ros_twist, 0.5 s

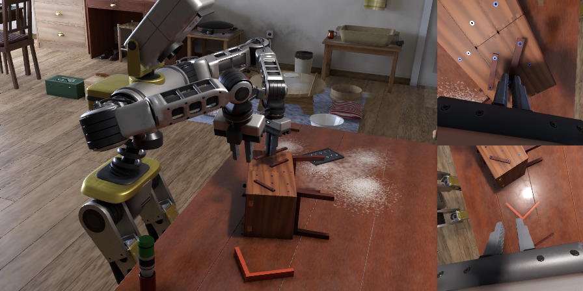R 410 -196 350, 0 34 -94, 100 -1 0, 23. L 371 204 186, -1 0 -100, -89 46 1, 9. Base. Camera 767 -1263 885, -33 85 -41, 93 38 2

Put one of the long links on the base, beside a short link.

right_twist: {linear: {x: 0.000, y: 0.000, z: 0.000}, angular: {x: 0.00, y: 0.00, z: 0.00}}
right_gripper: {position: 0.023}
left_twist: {linear: {x: 0.002, y: 0.004, z: -0.024}, angular: {x: 0.01, y: -0.01, z: 0.00}}
left_gripper: {position: 0.000}
cmd_vel: {linear: {x: 0.000, y: 0.000}, angular: {z: 0.000}}
